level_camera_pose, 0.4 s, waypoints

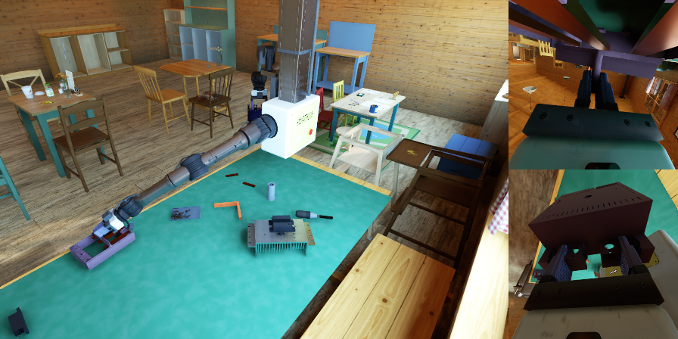R 33 655 1799, 1 98 -17, 100 0 8, 71. L -673 927 981, -77 46 -44, 50 0 -87, 11. Base. Camera 1024, 0 53 85, 100 0 0
R508664700501598483600500508071 L332732495423546456550500413011 B500500500

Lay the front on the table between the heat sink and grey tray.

R508664700501598483600500508061 L330731496422545457548500412000
